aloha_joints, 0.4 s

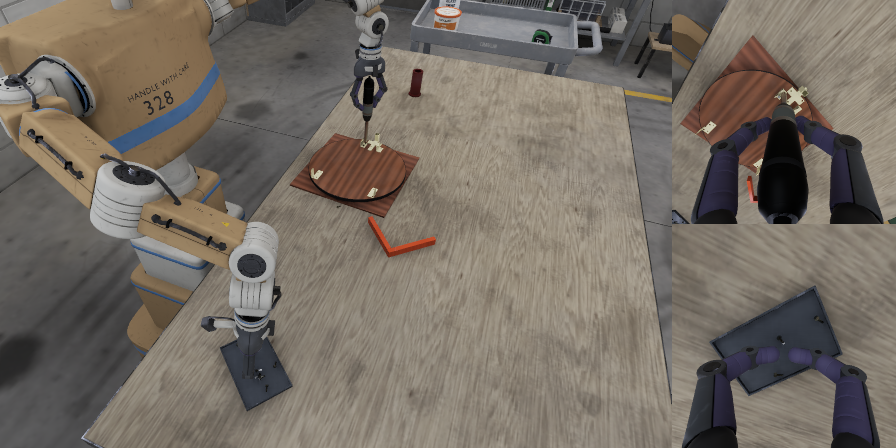R joints 86 24 -116 43 -75 17 -1, 459 -377 25, -13 -5 -99, -38 92 0, 9, tips 0 -13 130, 0 12 131. L joints 119 45 -130 89 -69 19 -5, 431 407 162, 2 -1 -100, 71 71 1, 23, tips 0 19 146, 0 -20 146. Torso joints 480. Base. Camera 761 -697 824, -25 65 -71, 93 37 1
[2.080, 0.792, -2.275, 1.545, -1.205, 0.333, -0.083, 0.18, 0.000, 0.019, 0.146, 0.000, -0.020, 0.146, 1.506, 0.413, -2.026, 0.757, -1.306, 0.292, -0.010, 0.07, 0.000, -0.013, 0.130, 0.000, 0.012, 0.131, 0.480, 0.000, 0.000, 0.000]

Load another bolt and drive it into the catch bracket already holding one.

[2.076, 0.794, -2.276, 1.545, -1.202, 0.329, -0.086, 0.07, 0.000, -0.004, 0.135, 0.000, 0.015, 0.128, 1.506, 0.413, -2.026, 0.757, -1.306, 0.293, -0.010, 0.07, 0.000, -0.014, 0.130, 0.000, 0.013, 0.130, 0.480, 0.000, 0.000, 0.000]
